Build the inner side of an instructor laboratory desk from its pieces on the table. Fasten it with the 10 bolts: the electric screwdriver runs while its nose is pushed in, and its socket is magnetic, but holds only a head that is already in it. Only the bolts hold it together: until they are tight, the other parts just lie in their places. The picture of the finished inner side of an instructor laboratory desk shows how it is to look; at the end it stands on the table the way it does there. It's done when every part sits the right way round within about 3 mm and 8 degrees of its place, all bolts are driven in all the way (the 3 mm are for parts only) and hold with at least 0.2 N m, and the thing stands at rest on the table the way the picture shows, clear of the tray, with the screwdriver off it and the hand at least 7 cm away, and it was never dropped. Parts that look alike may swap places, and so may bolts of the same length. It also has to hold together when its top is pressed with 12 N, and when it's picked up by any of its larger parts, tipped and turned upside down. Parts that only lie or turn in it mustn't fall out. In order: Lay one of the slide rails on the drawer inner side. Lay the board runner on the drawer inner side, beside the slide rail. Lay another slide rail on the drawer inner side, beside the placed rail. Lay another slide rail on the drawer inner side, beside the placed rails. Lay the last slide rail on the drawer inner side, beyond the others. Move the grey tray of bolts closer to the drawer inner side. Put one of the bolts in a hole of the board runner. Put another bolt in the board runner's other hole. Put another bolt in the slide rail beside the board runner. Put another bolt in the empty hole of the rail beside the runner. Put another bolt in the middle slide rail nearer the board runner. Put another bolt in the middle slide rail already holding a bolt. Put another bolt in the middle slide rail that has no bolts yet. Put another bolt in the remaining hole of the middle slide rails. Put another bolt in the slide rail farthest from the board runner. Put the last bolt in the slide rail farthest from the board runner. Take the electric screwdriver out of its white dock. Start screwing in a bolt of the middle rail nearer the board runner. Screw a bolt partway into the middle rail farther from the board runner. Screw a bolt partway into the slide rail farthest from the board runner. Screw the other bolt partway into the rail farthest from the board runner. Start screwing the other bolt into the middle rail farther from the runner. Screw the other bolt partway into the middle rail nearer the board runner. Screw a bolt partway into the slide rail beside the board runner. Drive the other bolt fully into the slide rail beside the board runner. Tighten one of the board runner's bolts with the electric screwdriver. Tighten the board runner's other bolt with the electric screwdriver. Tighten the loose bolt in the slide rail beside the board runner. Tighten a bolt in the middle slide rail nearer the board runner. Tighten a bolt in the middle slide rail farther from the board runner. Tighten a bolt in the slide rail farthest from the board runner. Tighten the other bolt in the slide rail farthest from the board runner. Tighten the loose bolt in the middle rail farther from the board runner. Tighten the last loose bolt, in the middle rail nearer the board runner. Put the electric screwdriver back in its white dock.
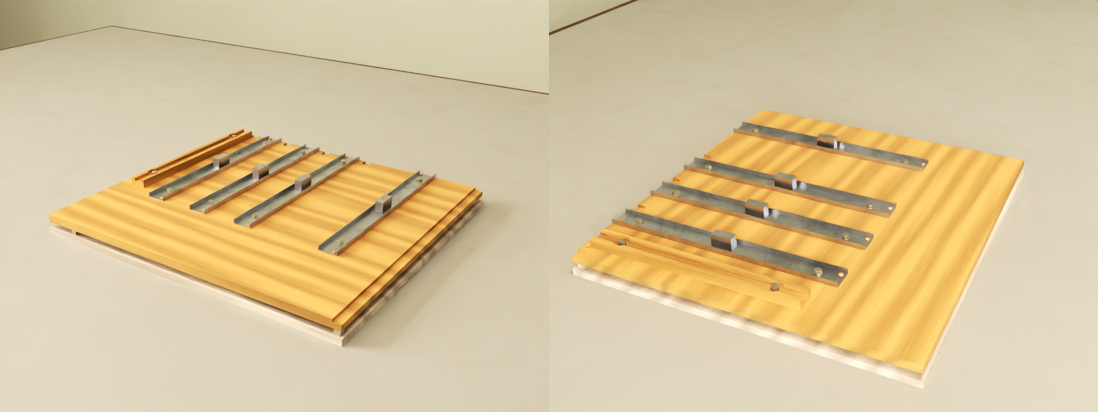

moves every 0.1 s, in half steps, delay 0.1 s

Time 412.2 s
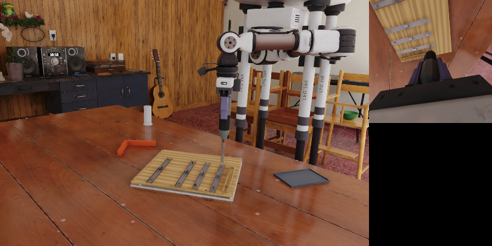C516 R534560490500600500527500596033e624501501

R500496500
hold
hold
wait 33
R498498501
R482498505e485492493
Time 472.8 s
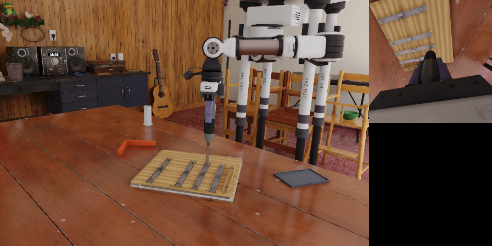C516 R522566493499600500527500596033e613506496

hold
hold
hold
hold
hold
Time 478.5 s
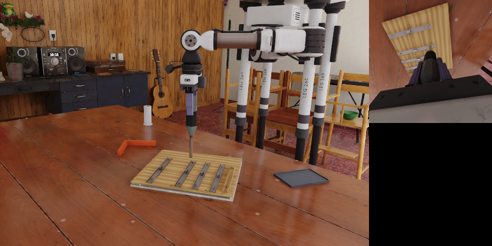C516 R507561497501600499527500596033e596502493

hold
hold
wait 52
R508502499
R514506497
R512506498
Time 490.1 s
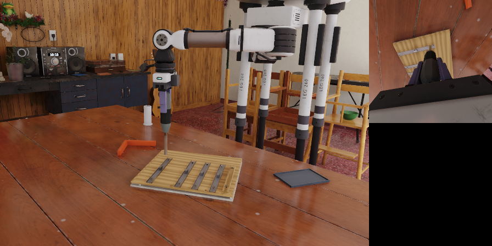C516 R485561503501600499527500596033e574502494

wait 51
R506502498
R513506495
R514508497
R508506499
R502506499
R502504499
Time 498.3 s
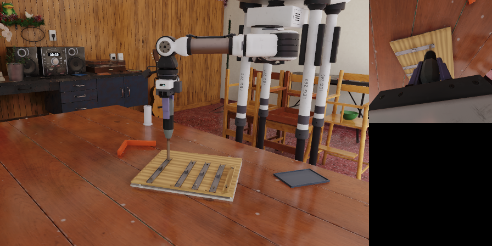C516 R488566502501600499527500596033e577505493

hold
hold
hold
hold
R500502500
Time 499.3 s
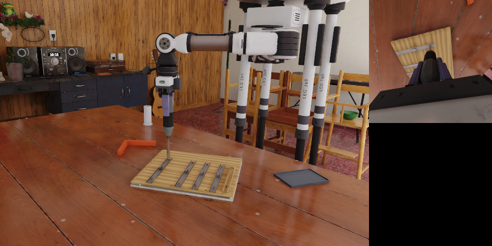C516 R488562502501600499527500596033e577502493

hold
R500496500
hold
hold
hold
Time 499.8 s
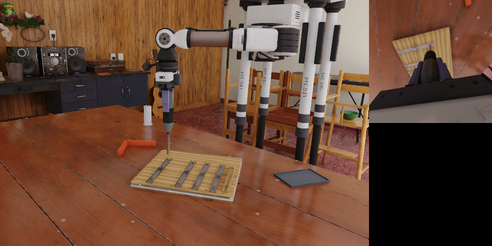C516 R488560502501600499527500596033e577502493

R497498493
R493498475
R485498456
R481498439
R477496428e474498504
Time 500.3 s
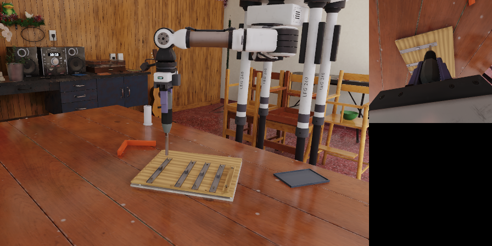C516 R485560496501600500527500596033e574503493

R475494418
R473494414
R474496416e458500508
R475496424
R479494433
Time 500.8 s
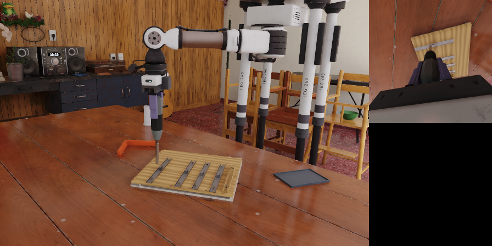C516 R478560475502600500527499596033e564503495

R482498447
R487506460
R493508475
R498504488
hold
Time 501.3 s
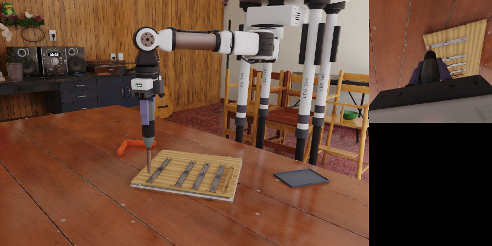C516 R475561464501600500527500596033e558505497

hold
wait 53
R500498500
R507502497
R513506495
R511506496
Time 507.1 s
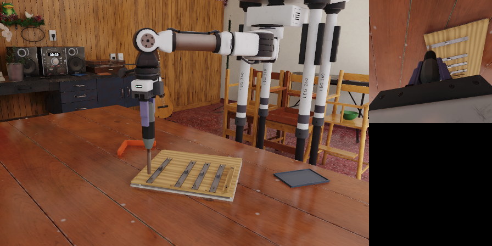C516 R476562463501600499527500596033e559506497

R506506498
R502504499
R500502500
R500500500e498494501
R500502500
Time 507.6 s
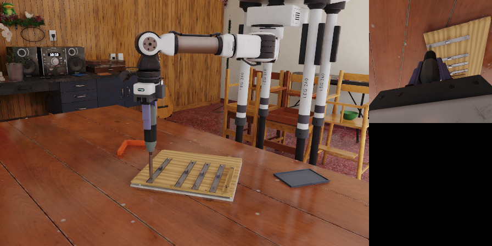C516 R476564463501600500527500596033e560507496

hold
R500500500
R500500500
R501502502
R501504502
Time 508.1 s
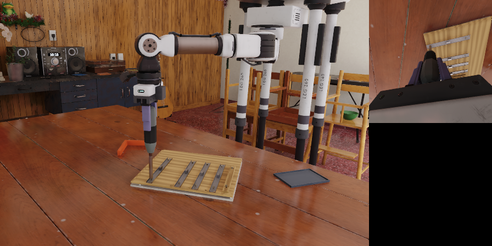C516 R476565463501600499527500596033e560506496

R500508500
R499512498
R500514500
R500512500
hold
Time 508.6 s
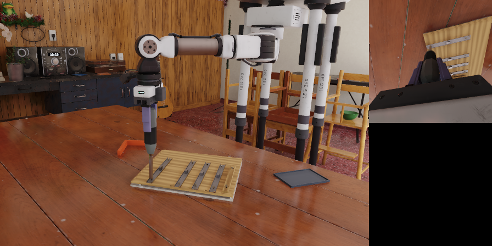C516 R476566463501600500527500596033e560507496

hold
hold
hold
R500510500
hold
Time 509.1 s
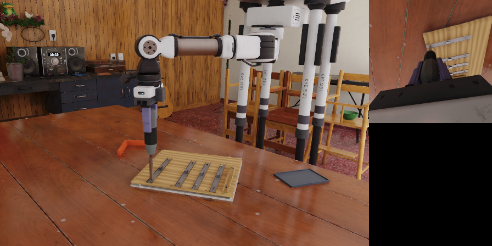C516 R476566463502600500527500596033e560507496

hold
hold
hold
R499510498
hold
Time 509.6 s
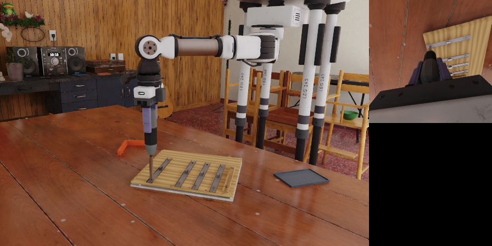C516 R477566463502600500527500596033e560507496

hold
hold
hold
hold
hold
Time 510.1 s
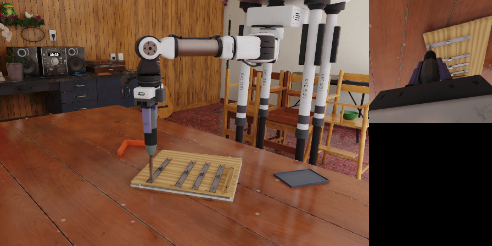C516 R477566463502600500527500596033e559507496

hold
hold
hold
R500506500
R500496500
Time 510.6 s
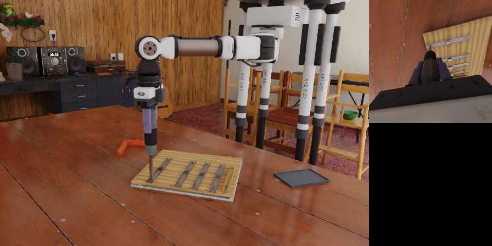C516 R477566463502600500527500596033e560507496

R500480500
R499470498
R500458500
R501468502
hold
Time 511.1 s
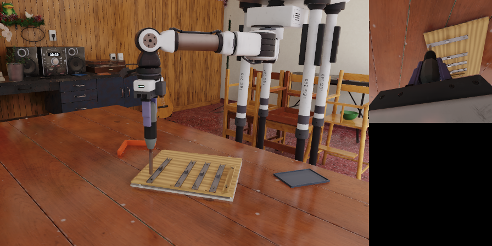C516 R477560463501600499527500596033e560505497

hold
hold
hold
hold
R502498499
R518498495e516492496
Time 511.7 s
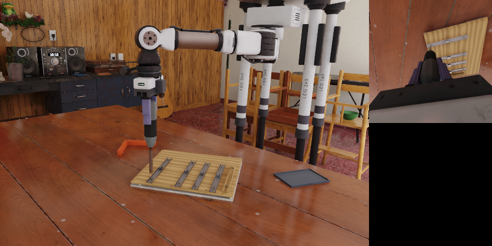C516 R476560463501600500527500596033e560505497

R535498491
R551498487
R556500485
R556502485
R553502488
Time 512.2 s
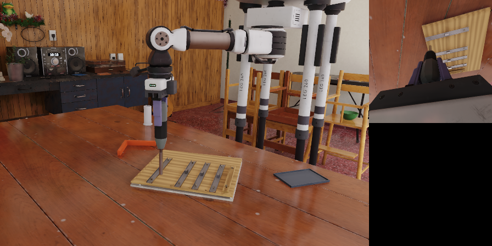C516 R487561460501600499527500596033e572505494

R543500490e538494494
R531498492
R518498495
hold
hold
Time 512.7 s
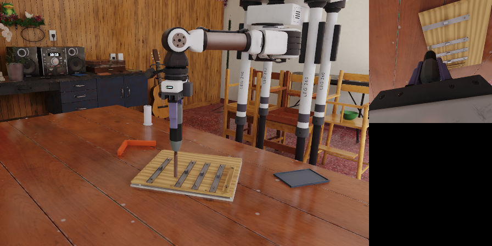C516 R496561457501600499527500596033e578504493

hold
R501496502
hold
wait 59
R504498499
R512504498
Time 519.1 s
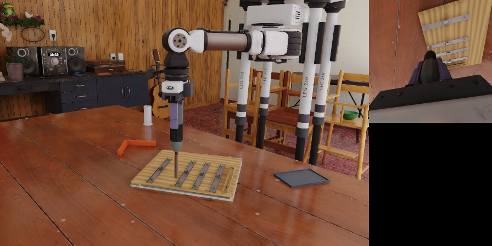C516 R496561457501600500527500596033e579504493

R516506496
R510506498
R503504501
R499504503
R500504500
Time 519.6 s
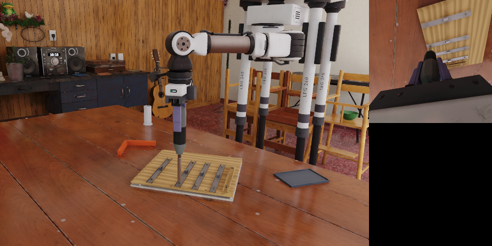C516 R498564457501600500527500596033e580505493

R500502500
R500502500
hold
R500500500
R500500500
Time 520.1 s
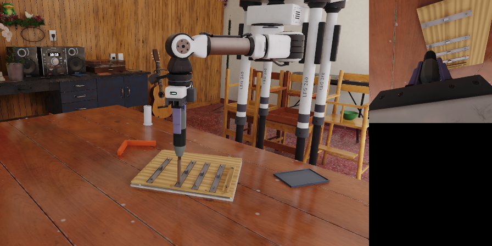C516 R498565457501600500527500596033e580506493

R500502500
R500506500
R501508502
R501510502
R501512502
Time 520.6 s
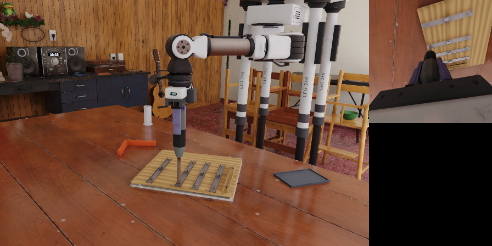C516 R498565457501600499527501596033e581507492

hold
R500510500
hold
hold
hold
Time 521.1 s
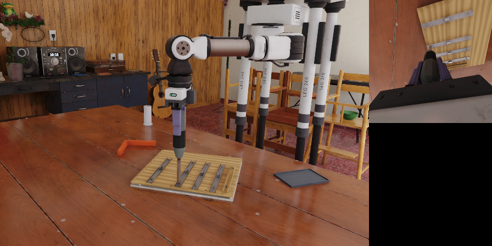C516 R498566457501600499527501596033e580507492

hold
hold
hold
hold
hold
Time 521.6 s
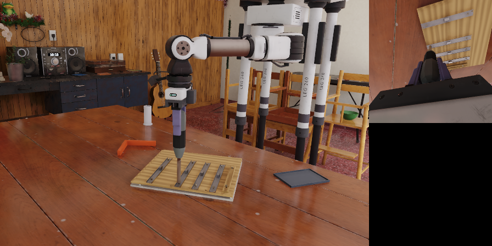C516 R498566457501600499527501596033e580507492

hold
hold
hold
hold
hold
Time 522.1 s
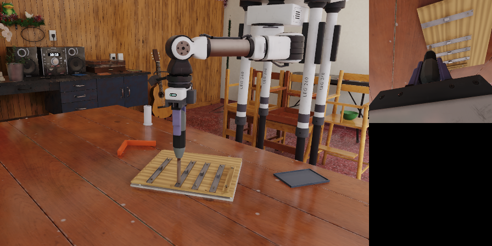C516 R498566457501600499527501596033e580507492

hold
hold
hold
hold
R501510502
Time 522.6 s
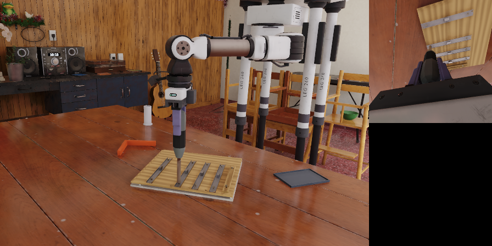C516 R498566457501600499527501596033e580507492

hold
R502512499
R502512499
hold
hold
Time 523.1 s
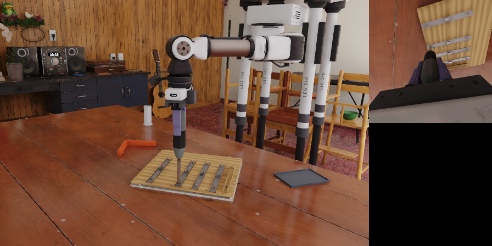C516 R498566457501600499527501596033e581507492

hold
hold
hold
hold
hold
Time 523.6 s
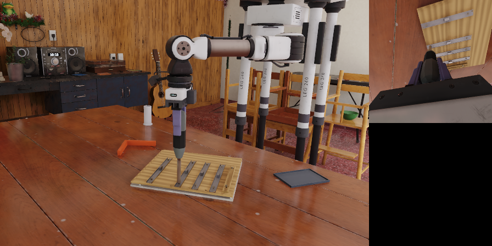C516 R498566457501600499527501596033e581507492

hold
hold
R500506500
R500500500
R501494502
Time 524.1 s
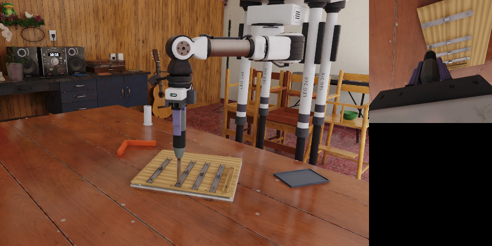C516 R498565457501600499527501596033e580507492

R501492502
hold
hold
R500496500
hold
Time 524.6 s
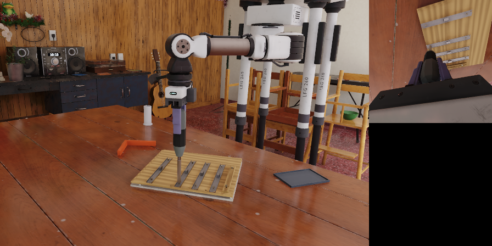C516 R498565457501600500527500596033e580507493

hold
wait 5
R501496502
R503496501e500492500
hold
hold
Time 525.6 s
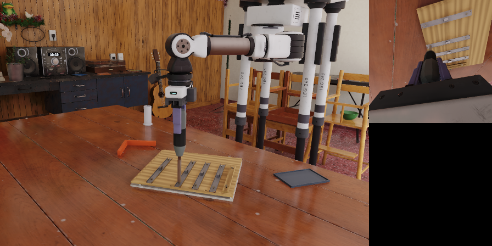C516 R498565457501600499527500596033e581506493

hold
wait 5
R498496501
hold
hold
hold
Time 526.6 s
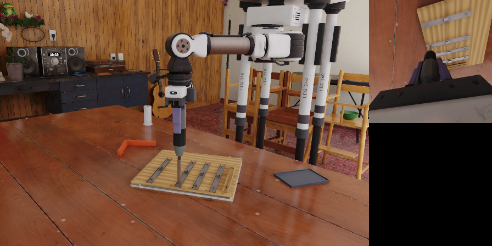C516 R498564457501600500527500596033e580506493

hold
hold
hold
hold
hold
R503498501
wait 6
R500496500
hold
R500498500
hold
R500500500
hold
hold
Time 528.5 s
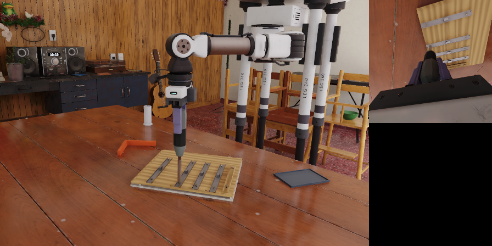C516 R498565457501600500527500596033e581506493

R500498500
hold
hold
hold
hold
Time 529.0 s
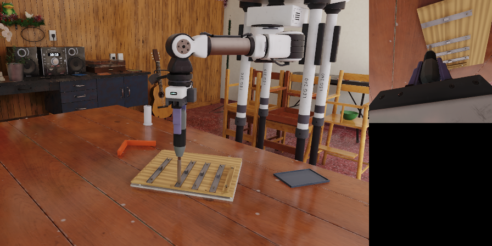C516 R498565457501600499527500596033e581506493

hold
hold
hold
R500500500
R502502499501500497500
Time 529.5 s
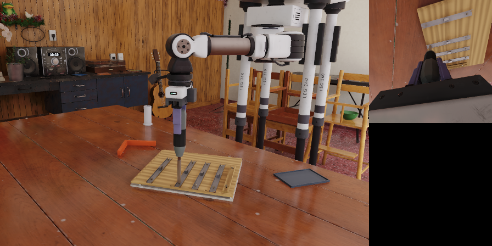C516 R498565457501600499527500596033e581506493

hold
R503506501
R503508501
R503510501
hold
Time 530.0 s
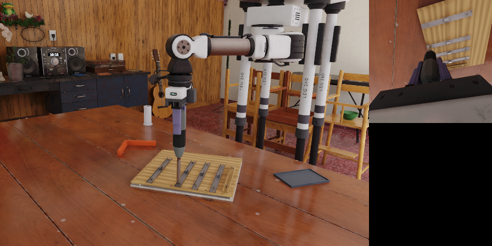C516 R498565457500600499527501596033e581507493

hold
hold
hold
hold
hold
